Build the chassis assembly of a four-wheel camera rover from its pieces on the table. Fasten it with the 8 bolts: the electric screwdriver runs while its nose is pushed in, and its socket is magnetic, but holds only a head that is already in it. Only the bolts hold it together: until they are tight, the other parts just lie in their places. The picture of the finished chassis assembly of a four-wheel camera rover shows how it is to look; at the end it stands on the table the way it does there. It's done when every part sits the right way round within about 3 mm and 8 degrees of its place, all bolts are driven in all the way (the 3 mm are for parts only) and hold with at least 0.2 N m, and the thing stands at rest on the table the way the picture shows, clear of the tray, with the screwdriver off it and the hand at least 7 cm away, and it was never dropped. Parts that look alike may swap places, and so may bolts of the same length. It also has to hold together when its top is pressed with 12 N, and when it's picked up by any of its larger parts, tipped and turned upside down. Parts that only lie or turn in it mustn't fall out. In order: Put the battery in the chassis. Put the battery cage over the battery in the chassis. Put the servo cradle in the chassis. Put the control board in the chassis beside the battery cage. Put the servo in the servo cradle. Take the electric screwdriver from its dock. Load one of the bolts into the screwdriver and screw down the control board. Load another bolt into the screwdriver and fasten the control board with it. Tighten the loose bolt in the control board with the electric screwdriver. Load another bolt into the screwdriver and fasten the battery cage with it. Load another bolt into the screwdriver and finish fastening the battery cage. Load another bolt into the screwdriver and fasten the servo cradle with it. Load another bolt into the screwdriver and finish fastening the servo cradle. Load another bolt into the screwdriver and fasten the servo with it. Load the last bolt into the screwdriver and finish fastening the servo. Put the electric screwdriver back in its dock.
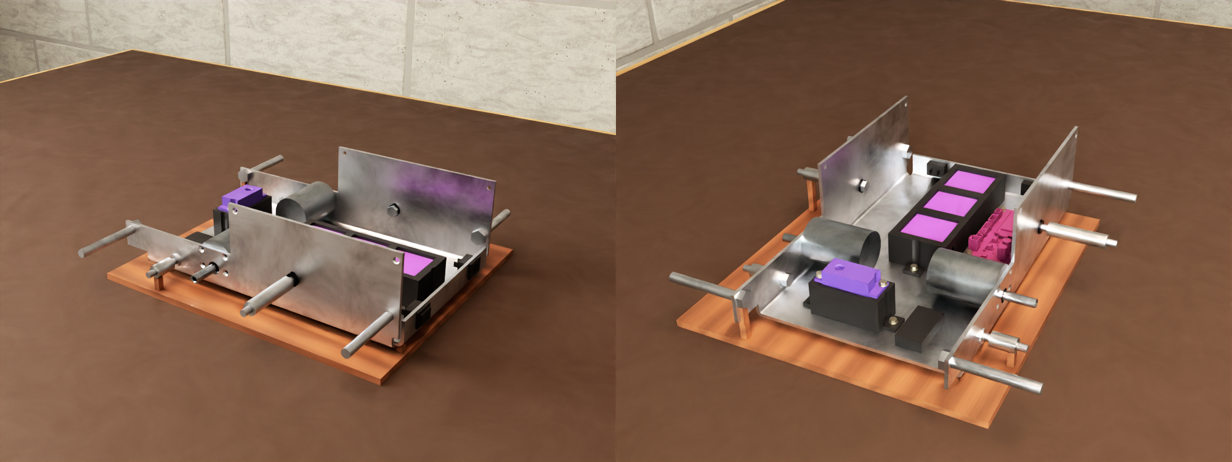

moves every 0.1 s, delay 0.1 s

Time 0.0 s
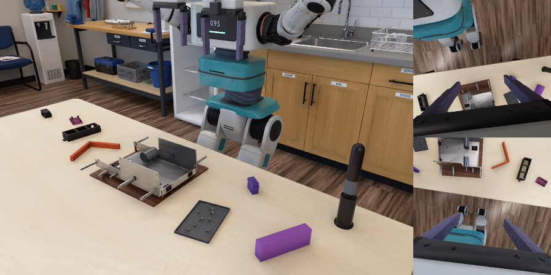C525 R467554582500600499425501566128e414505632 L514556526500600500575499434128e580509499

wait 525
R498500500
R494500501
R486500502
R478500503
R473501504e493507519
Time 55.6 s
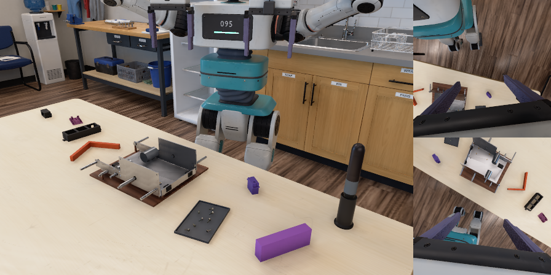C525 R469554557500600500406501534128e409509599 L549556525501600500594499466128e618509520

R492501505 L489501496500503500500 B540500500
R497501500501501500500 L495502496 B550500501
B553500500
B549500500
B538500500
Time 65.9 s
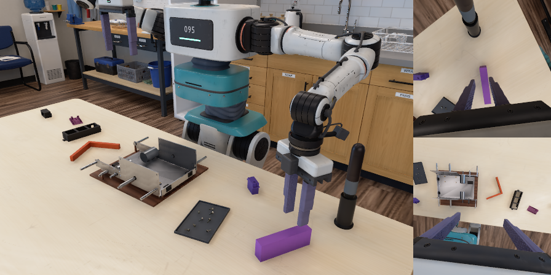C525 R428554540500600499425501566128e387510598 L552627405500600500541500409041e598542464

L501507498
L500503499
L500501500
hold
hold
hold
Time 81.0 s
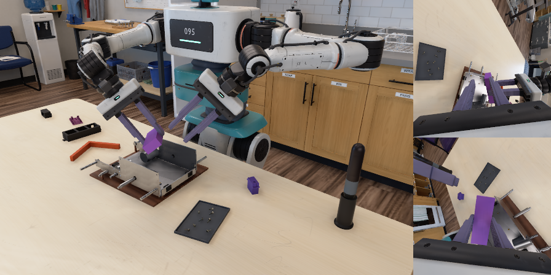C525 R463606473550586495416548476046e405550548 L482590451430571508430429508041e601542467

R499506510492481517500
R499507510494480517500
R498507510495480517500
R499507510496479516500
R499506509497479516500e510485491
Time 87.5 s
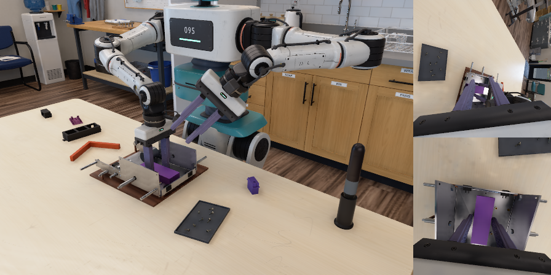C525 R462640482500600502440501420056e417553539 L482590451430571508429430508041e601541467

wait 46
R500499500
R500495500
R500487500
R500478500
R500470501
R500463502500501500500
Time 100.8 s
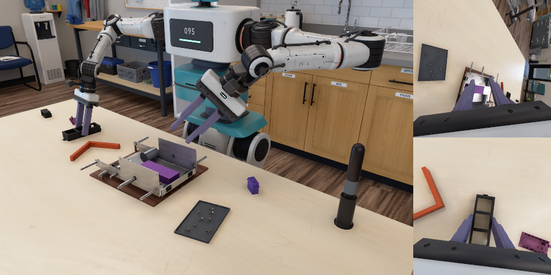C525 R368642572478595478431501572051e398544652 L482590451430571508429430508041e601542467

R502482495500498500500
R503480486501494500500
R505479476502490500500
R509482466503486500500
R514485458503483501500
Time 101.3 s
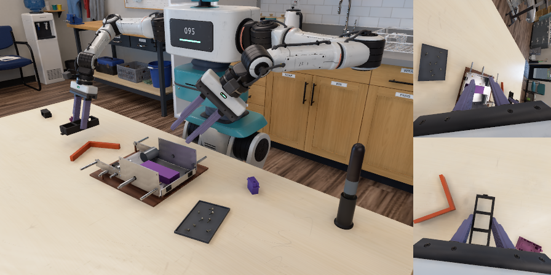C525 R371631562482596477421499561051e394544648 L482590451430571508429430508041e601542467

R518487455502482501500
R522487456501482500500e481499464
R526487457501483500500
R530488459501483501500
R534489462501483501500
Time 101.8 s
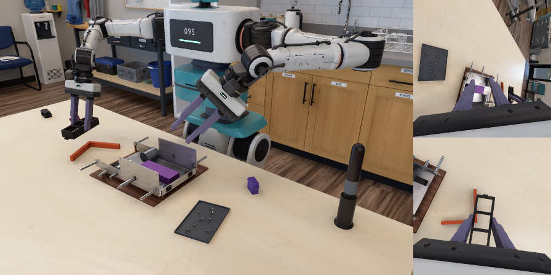C525 R386624536489596476404496528051e384544628 L482590450430571508429430508041e601542467

R536489466501483500500
R538489468501484500500
R539488468500484500500e494495460
R540488470500483501500 Le500499500
R541488473500483501500
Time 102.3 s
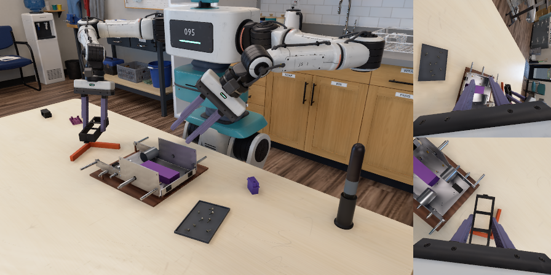C525 R407617519495597475400494497051e380542607 L482589450430571508429430508041e601542467

R543487475500482500500
R544488477500482500500
R544489479499481501500
R545491480499481501500
R545493478499480501500
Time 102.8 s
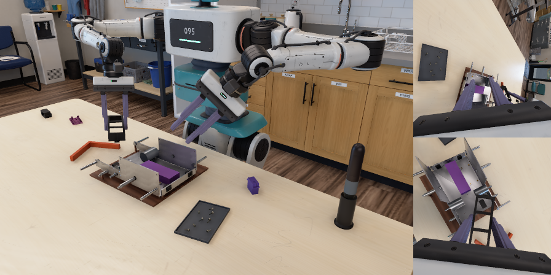C525 R432612507502597474408492462051e383540586 L482590451430571508429430508041e601542467

R544495474499480501500
R542498471498480501500e516498459
R539500469497480501500
R537501468497481501500
R535502469497482501500
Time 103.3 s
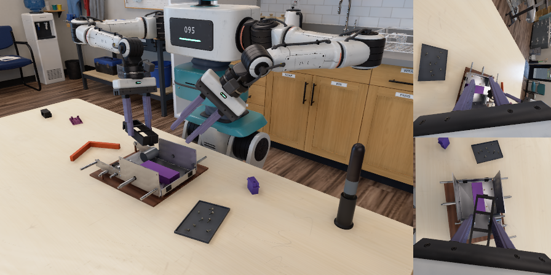C525 R453611491510596474428488431051e392540563 L482590451430571508429430508041e601541467

R530502472497485501500
R525504477498488500500
R517511485498491500500
R509518492498495500500e507507492
R504525497499498500500
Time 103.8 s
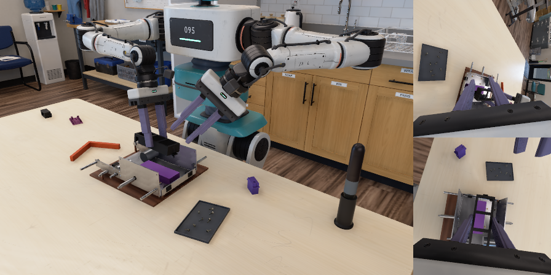C525 R463618482514595473442486420051e400543552 L482590451430571508429430508041e601542467

R501529500
R499527500
R499523500
R500516501
R500509500
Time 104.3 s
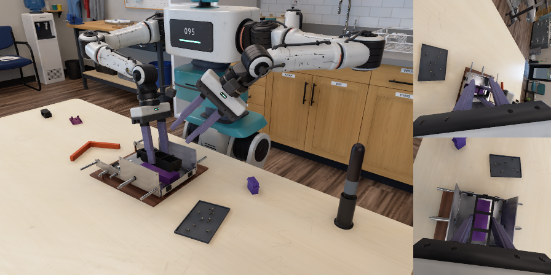C525 R464630482514595473442486420051e401551552 L482590450430571508429430508041e601542467

R500503500
hold
hold
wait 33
R500501500
R500502499
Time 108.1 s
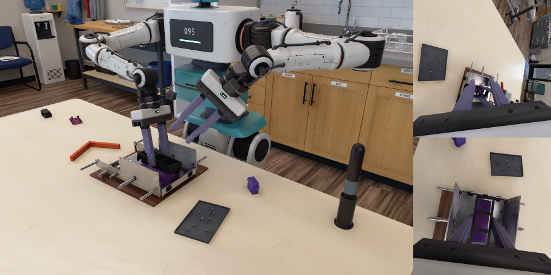C525 R464630482514595473442486420051e401551552 L482590451430571508429430508041e601542467

R500503499
R500504499
R500505500
R500504500
R500503500
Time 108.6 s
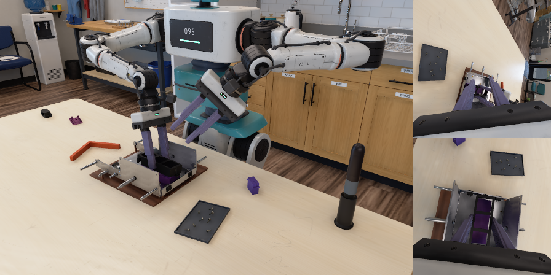C525 R463632482514595473442486420051e401553552 L482590451430571508429430508041e601542467

R499502500
R498501499501500500500
R498501499503500498500
R499502499504500495500
R499504500505500493500
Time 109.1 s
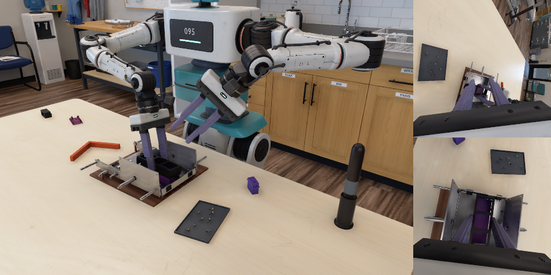C525 R463633482517596477441491420051e401554552 L482590450430571508429430508041e601542467

R499505500505500493500
R500504499504500495500
R500504500502500497500
R500505500
R500505500
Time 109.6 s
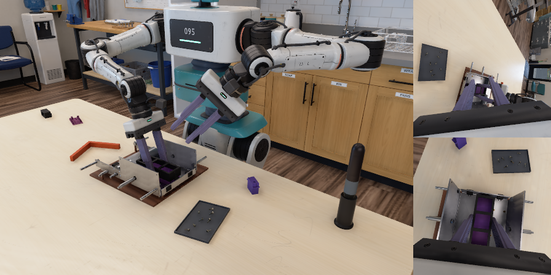C525 R463636482525595482441501419051e401557553 L482590451430571508429430508041e601542467

R501505500
R501505501
R500505501
R500505501
R500505500
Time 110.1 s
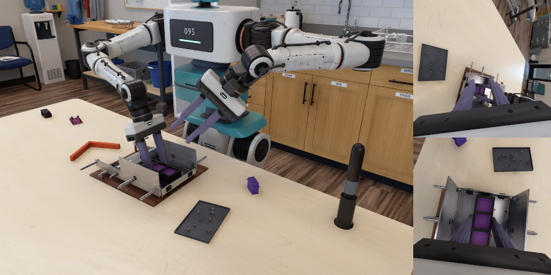C525 R463639482525595482441501419051e402559553 L482590450430571508429430508041e601542467

R500504500501500500500
R500502500
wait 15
R500501500500500500514
R500501500500500500510
hold
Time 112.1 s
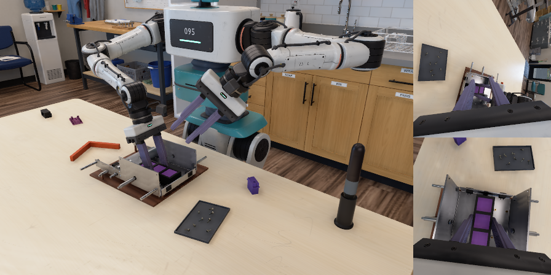C525 R463639482526595483441501419051e402559553 L482590451430571508429430508041e601542467

hold
hold
hold
hold
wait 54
R500498500e500495499
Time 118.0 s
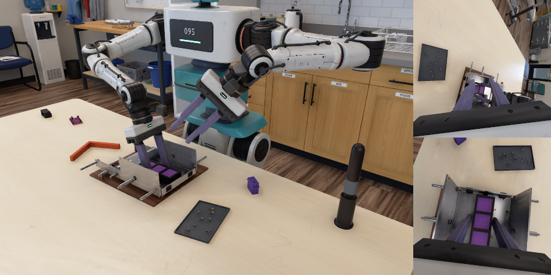C525 R463640482526595483441501419061e402559553 L482590451430571508429430508041e601542467

R500494500
R501485500
R501476500
R499467500
R498461502501501500514
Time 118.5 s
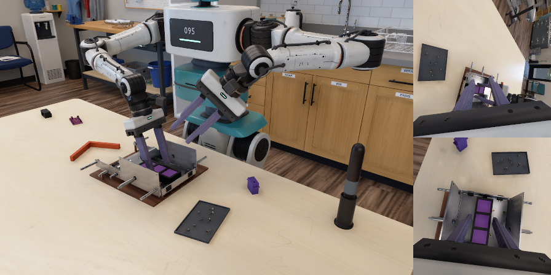C525 R463627482525595482441501419061e401553553 L482590450430571508429430508041e601542467

R493462507501503500500
R485469513501504501500e486479514
R475480522501507501500
R468490529502510501500
R464496533502511501500
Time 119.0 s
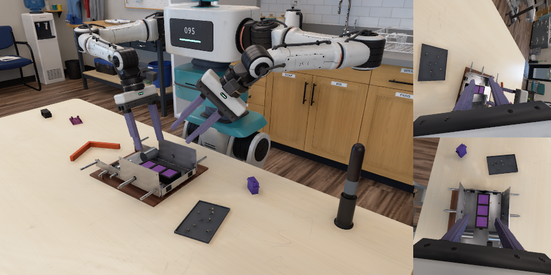C525 R453615491522596481432501427075e392545563 L482590451430571508430429508041e601542467

R463500535502512501500e479494541
R462503536502513501500 Le500501500
R462505536502513502500e484497544
R461505535502512502500
R461503533502512502500
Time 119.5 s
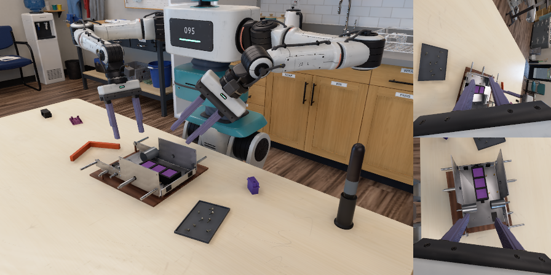C525 R430617512514597479415500447075e382543588 L482589450430571508430429508041e601541467

R460506533502513501500
R457505530501513501500
R456504530501512502500
R458504531501512502500e503496543
R458503532501512501500 Le500503500
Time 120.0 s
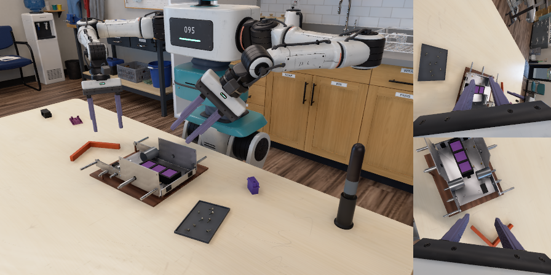C525 R409619527507597478406499466075e381543613 L482589451430571508429430508041e601540467

R458503533500512501500e508498543
R459503534500512502500
R460502535500512502500
R463505538500513501500
R465504540500513501500
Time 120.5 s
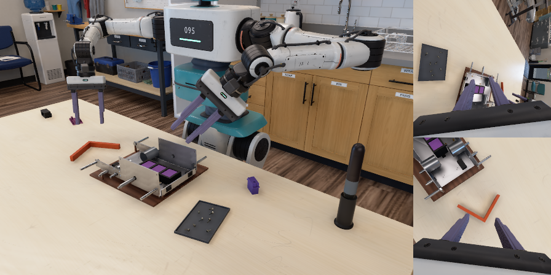C525 R385621548500597476400497491075e388543637 L482590451430571508429430508041e601542467

R466503541499513502500
R466503542499513502500
R466503542499513501500
R465503540499513501500
R464504538499513501500e518502521
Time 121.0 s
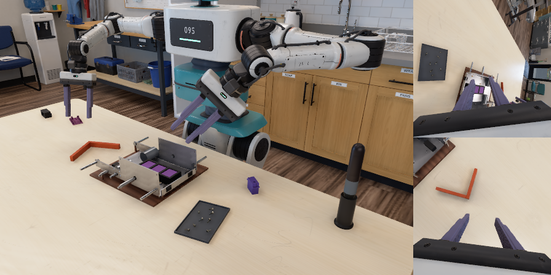C525 R366623571491596475401495516075e399542655 L482590451430571508429430508041e601542467

R464504536498513501500 Le500500500
R462503535498513501500e513501513
R461503534498513501500 Le500498500
R462503534498512501500e508503507
R462501535497512502500 Le500498500
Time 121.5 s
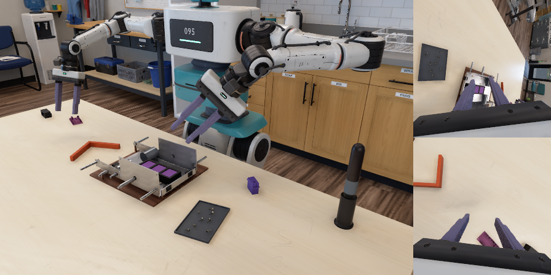C525 R345625590484595473408496539075e406542661 L482590451430571508429430508041e601542467

R462502535497513502500e505503504
R461502535497513502500 Le500497500
R462504535497512501500e498503498
R461502536497512501500 Le500497500
R461503537497513501500e494504494
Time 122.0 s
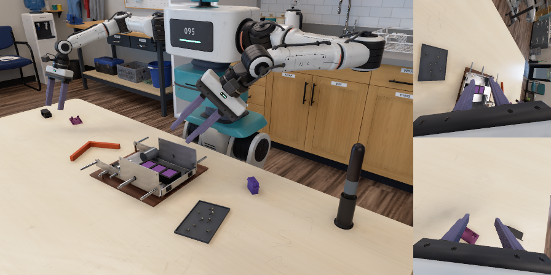C525 R326626607477593472419497558075e406542661 L482590451430571508429430508041e601542467

R461502536497513501500 Le500498500
R463504534497512501500
R466505531496511502500
R474510525497508501500
R481512518499506501500
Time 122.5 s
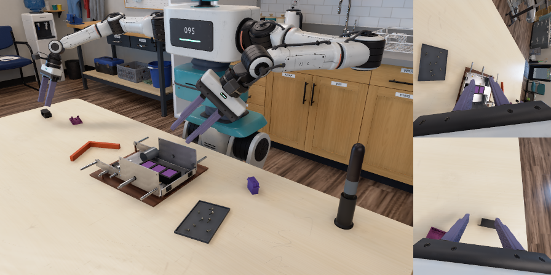C525 R307628624470591471432501573075e399543654 L482590451430571508429430508041e601542467

R489511510500504501500
R496509505
R499505502
hold
hold
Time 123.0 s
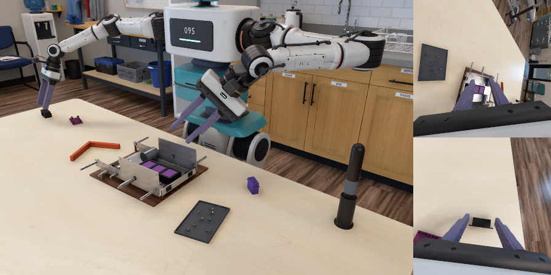C525 R304632627468591472435501576075e396544651 L482590451430571508429430508041e601542467

R500500500
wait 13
R500503500
R499508500
R499514500
R500520500
R500520501
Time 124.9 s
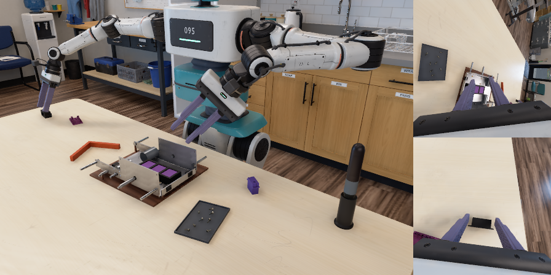C525 R304638627469591472435501576075e394545648 L482590450430571508429430508041e601542467

R500516500
R501510500
R500506500
hold
hold
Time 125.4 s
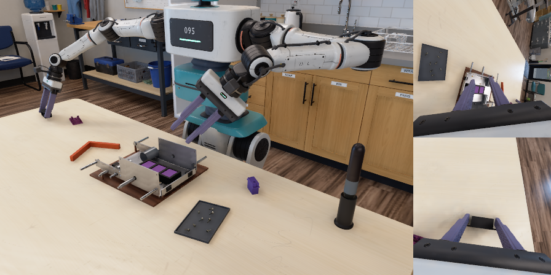C525 R304643627468591472435501576075e393547646 L482590451430571508429430508041e601542467

R500500500500500500472
hold
hold
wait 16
L500500500500500500505
R501498500 L498500502500501500500
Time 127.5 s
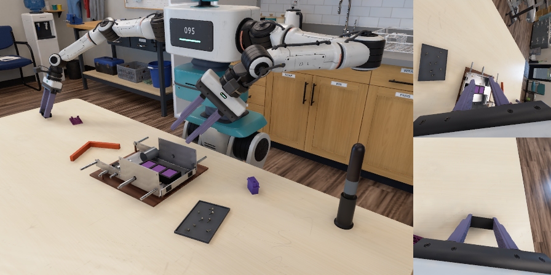C525 R304643627468591472435501576059e393547646 L482590451430571508429430508041e601542467

R501494500 L494500506501503501500
R501489499 L487500513501505502500
R503484498500499500500 L478501522502508503500
R509482492500496499500 L471502529502510503500
R517482485500492498500 L467503534503511504500
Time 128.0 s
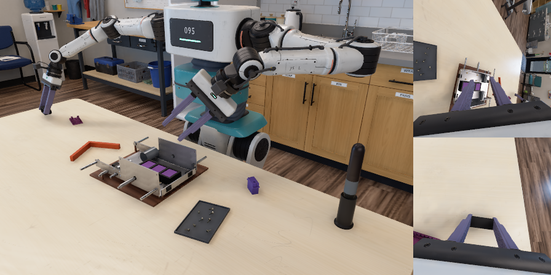C525 R306637626470591471433501574059e396544650 L473590460429568518433427514046e595547462

R526484475500489497500 L467503538503512505500
R535486468500486496500 L467502539503512505500
R540488465499484496500 L468501540503511506500
R542488465498483495500 L470500540502511506500e471516489
R543488465498482495500 L473499543502511506500
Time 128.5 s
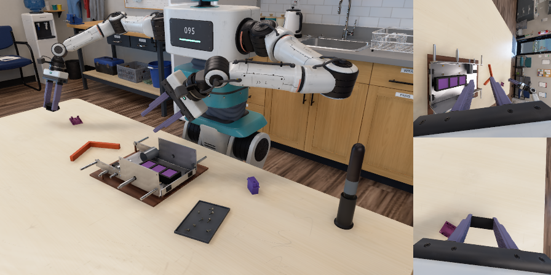C525 R325629609483592465416506554059e403541659 L456591481429560537445420523046e579558454

R543488465498482496500e509501508 L474499544503510506500
R542490465497483497500 L475500545503510506500e469518495
R541492465497483496500e503501503 L477500544503510506500
R541492464496483496500 L478501543503510506500
R541492465496483497500 L479504541502508506500e470516501
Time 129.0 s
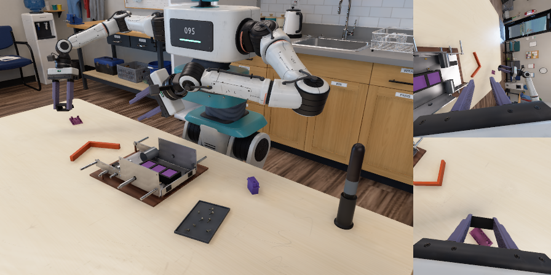C525 R348623590501591458404513524059e406541662 L443591505432550554459413528046e561568452

R542491466496483497500e499500499 L482504535502506505500
R543491465495483497500 L485506527501504503500
R542490465494483497500 L488506518501502501500
R541489465494484498500 L492504509
R542489465493484498500 L496503504
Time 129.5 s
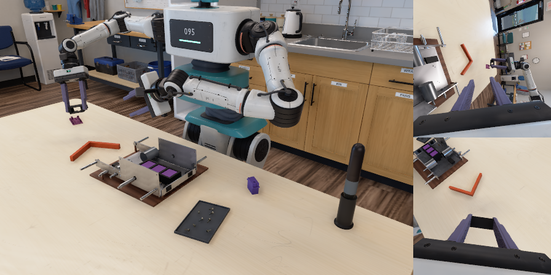C525 R373617570521586453402517488059e405541660 L435594519434545560466411529046e550574453

R542488465493484498500
R541488465493484498500
R541488465492484498500
R540489465491485498500
R540489465491485498500
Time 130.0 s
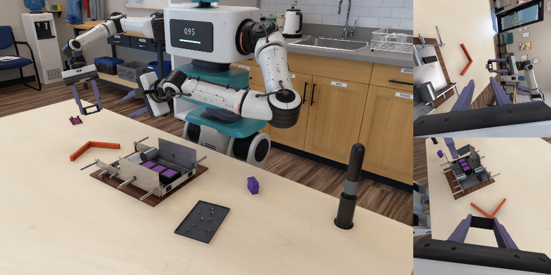C525 R394612553536579450410516460059e399542654 L435594519434545560466411529046e549574453

R540489465491485499500e485500481
R539488465490486499500
R540488465490486499500e484500476
R541488465489486499500
R538488467489488499500e485501474
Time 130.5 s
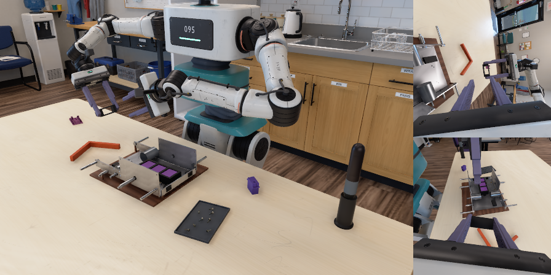C525 R418605532553567449426507433059e390543642 L435594519434545560465411529046e550573453

R534489472491490499500
R526490479493492499500
R517494487495494499500
R508497494 L500500500
hold
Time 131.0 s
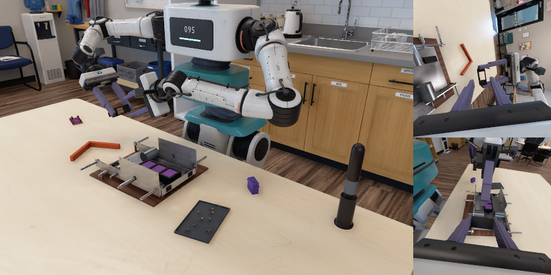C525 R428601524560562449434501425059e386544632 L435594519434545560466411529046e550573453

R500499500499500500500
hold
R500500500
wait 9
L499501501
L497502503
L494504506
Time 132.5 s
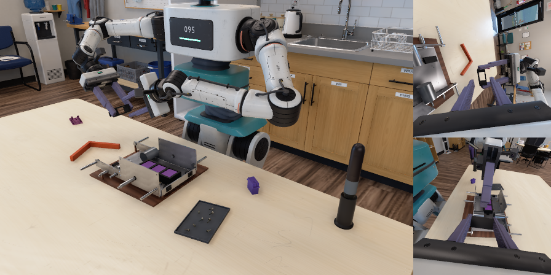C525 R428601524560562449434501425059e386544633 L434594519433545560466411529046e549574453

L489507510
L486509512
L485509512
L487508511
L490506508
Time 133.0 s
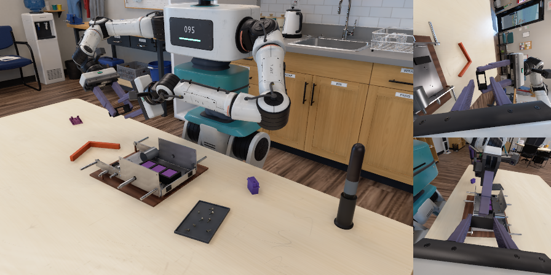C525 R428601524560562449434501425059e386544633 L428598525434545560466411529046e541577455

L493504505
L496503503
L498502502
hold
hold
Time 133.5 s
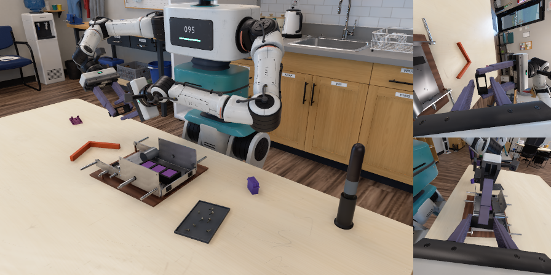C525 R428601524560562449434501425059e386544633 L425600527434545560466411529046e538578456

L500500500500500500470
hold
hold
hold
L500500500
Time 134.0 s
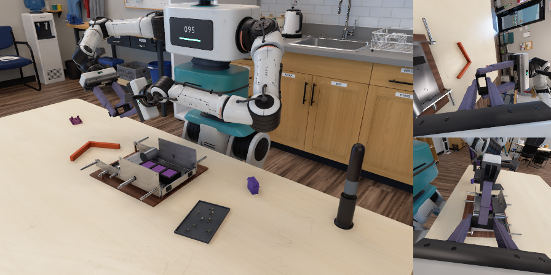C525 R428601524560562449434501425059e386544633 L425600527434545560465411529026e538578456

hold
hold
hold
hold
hold
hold
hold
hold
hold
R500500500500500500517
hold
R500501499
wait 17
R499499501
